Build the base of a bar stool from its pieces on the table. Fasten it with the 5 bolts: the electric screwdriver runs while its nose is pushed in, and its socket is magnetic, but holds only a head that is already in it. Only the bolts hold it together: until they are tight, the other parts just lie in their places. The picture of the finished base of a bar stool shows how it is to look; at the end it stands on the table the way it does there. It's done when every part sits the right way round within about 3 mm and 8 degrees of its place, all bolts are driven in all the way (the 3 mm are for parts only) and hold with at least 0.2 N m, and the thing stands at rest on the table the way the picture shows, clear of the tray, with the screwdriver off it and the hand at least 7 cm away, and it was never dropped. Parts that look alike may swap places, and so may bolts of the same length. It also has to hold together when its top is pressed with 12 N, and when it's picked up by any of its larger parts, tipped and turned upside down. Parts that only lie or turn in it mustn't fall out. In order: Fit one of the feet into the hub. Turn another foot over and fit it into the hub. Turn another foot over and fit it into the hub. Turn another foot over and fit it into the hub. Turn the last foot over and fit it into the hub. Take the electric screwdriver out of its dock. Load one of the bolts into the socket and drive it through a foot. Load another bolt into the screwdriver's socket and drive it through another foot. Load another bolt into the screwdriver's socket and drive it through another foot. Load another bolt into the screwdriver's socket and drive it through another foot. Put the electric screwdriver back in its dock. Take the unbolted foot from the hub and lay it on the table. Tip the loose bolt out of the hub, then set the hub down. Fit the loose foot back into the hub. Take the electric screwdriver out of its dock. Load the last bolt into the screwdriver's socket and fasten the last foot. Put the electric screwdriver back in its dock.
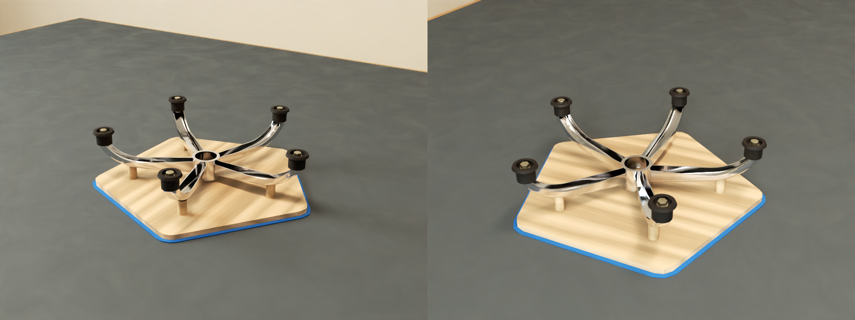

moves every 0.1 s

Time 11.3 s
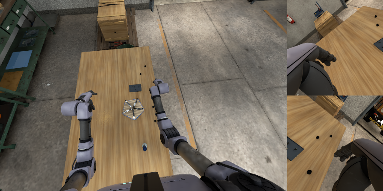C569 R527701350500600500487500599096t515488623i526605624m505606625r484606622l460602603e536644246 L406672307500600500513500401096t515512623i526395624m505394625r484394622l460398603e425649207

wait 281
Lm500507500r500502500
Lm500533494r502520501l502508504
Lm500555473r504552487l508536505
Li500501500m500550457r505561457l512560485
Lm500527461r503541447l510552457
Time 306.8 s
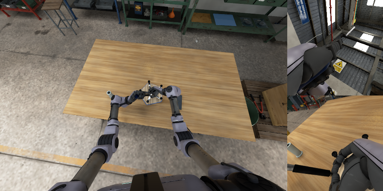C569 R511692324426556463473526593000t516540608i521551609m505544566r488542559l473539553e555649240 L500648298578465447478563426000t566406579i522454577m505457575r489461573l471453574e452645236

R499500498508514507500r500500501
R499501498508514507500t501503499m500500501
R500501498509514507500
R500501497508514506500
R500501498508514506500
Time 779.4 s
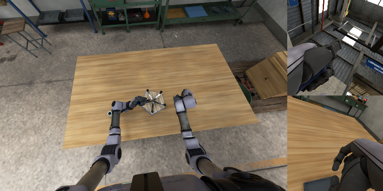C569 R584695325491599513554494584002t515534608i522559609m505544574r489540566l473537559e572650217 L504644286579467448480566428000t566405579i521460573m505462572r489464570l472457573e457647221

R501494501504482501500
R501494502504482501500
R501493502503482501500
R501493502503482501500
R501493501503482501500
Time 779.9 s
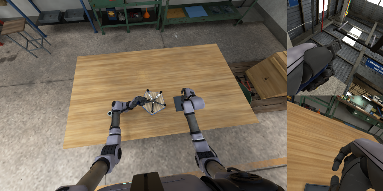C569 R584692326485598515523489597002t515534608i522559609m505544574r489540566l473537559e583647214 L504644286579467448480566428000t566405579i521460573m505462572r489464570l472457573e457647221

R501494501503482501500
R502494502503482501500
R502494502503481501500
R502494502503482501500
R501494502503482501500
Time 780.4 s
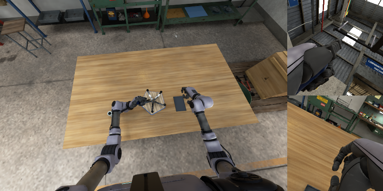C569 R584689327479597514490483598002t515534608i522559609m505544574r489540566l473537559e597642215 L504644286579467448480566428000t566405579i521460573m505462572r489464570l472457573e457647221

R500494502503482501500
R500493502503482501500
R501493502503482501500
R502493503503482501500
R502493503503482501500
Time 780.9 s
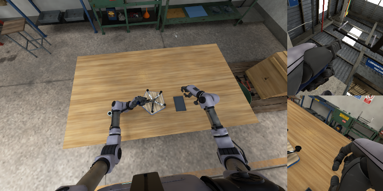C569 R585686328474596512459478588002t515534608i522559609m505544574r489540566l473537559e608636220 L504644286579467448480566428000t566405579i521460573m505462572r489464570l472457573e457647221

R501493503502482501500
R501493502502482501500
R500492502503481501500
R500493502503481501500
R500494502503482501500
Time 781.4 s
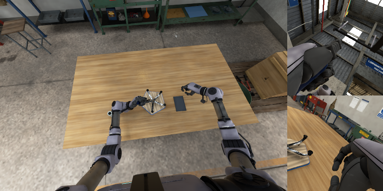C569 R584682329469595508432473568002t515534608i522559609m505544574r489540566l473537559e612631230 L504644286579467448480566428000t566405579i521460573m505462572r489464570l472457573e457647221

R500494503503482501500
R500494503503482500500
R500494503503482500500
R501494503503482500500
R501494503502482501500
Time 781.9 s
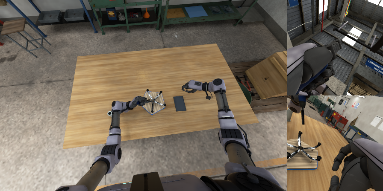C569 R585679330467594503414469541002t515534608i522559609m505544574r489540566l473537559e609628242 L504644286579467448480566427000t566405579i521460573m505462572r489464570l472457573e457647221

R501494503502482501500
R500494502503482500500
R500494502503483500500
R500494502502484500500
R500495502501487500500
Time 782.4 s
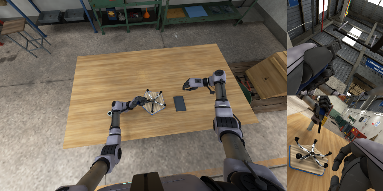C569 R585676331466594497406466511002t515534608i522559609m505544574r489540566l473537559e603624256 L504644286579467448480566428000t566405579i521460573m505462572r489464570l472457573e457647221

R500497501501492500500
R499499500501496500500
hold
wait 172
Ri500500501
Rt500496505i500506507
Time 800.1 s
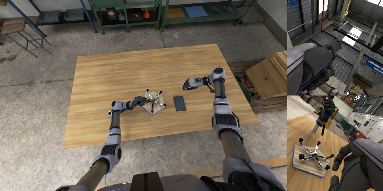C569 R585675331466594496406466506002t515534608i522559610m505544574r489540566l473537559e601623259 L504644286579467448480566428000t566405579i521460573m505462572r489464570l472457573e457647221

Rt499483514i501521516
Rt499466516i503536515
Rt500462509i503537506
Rt501472501
Ri501510497
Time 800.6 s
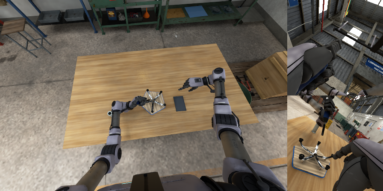C569 R585675331466594496406466506063t515494624i526602626m505544574r489540566l473537559e601623259 L504644286579467448480566428000t566405579i521460573m505462572r489464570l472457573e457647221

Rt500494499i500503499
hold
hold
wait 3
Rt500503501i499496501
R502501499500500499500t500506501i499492501 L499498500500500501500
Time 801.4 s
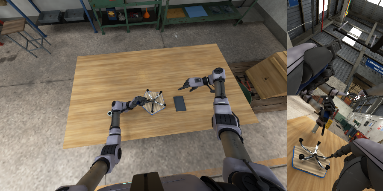C569 R585675331466594496406466506070t515489623i526604625m505544574r489540566l473537559e601623259 L504644286579467448480566428000t566405579i521460573m505462572r489464570l472457573e457647221

R504503497499502498500t500509501i499490501 L498496499499499502500
R508507490499505495500t500510500i499490500 L496493497496498505500
R511512482500507492500t500510500i499490500 L494491496493496508500
R514517475500509490500t500511500i499490500 L491488494491495510500
R516519472500512489500t500511500i499490500 L489485494489494512500
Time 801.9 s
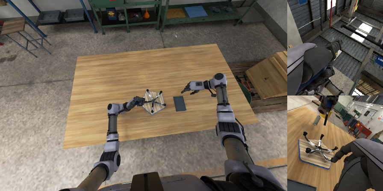C569 R589679326475597498404475513048t515502624i524588626m505544574r489540566l473537559e608627247 L502641285584471454478558422000t566405579i521460573m505462572r489464570l472457573e456649210

R516519472499513488500t500511500i499489500 L489484494488494512500
R516519473499512488500t500511500i499489500 L491484494488493512500
R515518477500511489500t500510500i500495500 L491484495489493513500
R513515480500509491500i500495500 L491483494489494512500
R509509487500506494500t500499500i499495499 L491484495490494511500i500499495
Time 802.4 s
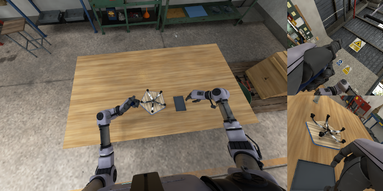C569 R599690311497600500407497535024t515520624i523574626m505544574r489540566l473537559e618627227 L496633283594484470476532408000t566405579i521460573m505462572r489464570l472457573e452650194

R505505493500504496500t500504499i499489498m500500498r500500498l500501498 L492487496492495509500
R503502498t501509498i499488497m500500497r500500497l500500497 L494491497494497506500
Rm500500497r500500497 L497495499497498504500
Rt500498501i501508502m500500502r500500502l500500502 L500498500499499502500
hold
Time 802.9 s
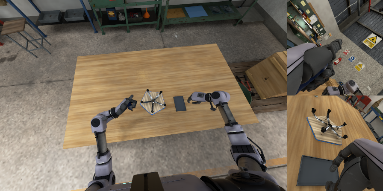C569 R600691309500600500408500539011t516527623i522563624m505544572r489540563l473537557e619626224 L494629282597491477479520404000t566405579i521460572m505462572r489464570l472457573e452650189

hold
L499499500500500501500
hold
hold
hold
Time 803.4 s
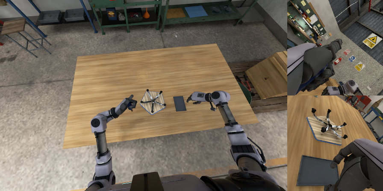C569 R600691309500600500408500539021t515521625i523572626m505544574r489540566l473538559e619626224 L494629281597491477479520404000t566405579i521460572m505462572r489464570l472457573e452650189

B501502503
L500500500 B506509515
B513520532
R496500502 B519531549
B523538559
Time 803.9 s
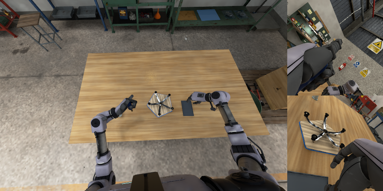C569 R596689312500600500407500537021t515521625i523572626m505544574r489540566l473538559e618625224 L490627283597491479481520404000t566405579i521460572m505462572r489464570l472457573e451649189

B524539561
B522536556
B516527543
B510517527
hold
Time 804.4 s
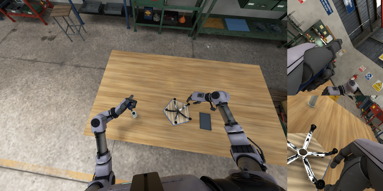C569 R603695309500600500408500539021t515521625i523572626m505544574r489540566l473538559e622630223 L496632282597492477479520404000t566405579i521460572m505462572r489464570l472457573e455654189

hold
hold
hold
hold
hold
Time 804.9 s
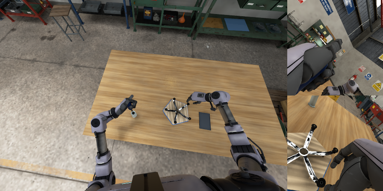C569 R604694309500600500408500539021t515521625i523572626m505544574r489540566l473538559e622630223 L497632282597491477479520404000t566405579i521460572m505462572r489464570l472457573e455654189

hold
hold
hold
hold
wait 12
L500501500
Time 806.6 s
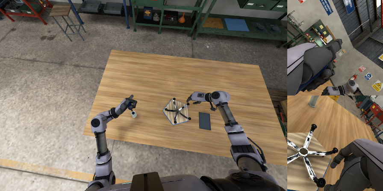C569 R604694309500600500408500539021t515521625i523572626m505544574r489540566l473538559e622630224 L497632282597491477479520404000t566405579i521460572m505462572r489464570l472457573e455654189

L500504500
L500509500
L500516500
L500521500
L499524500
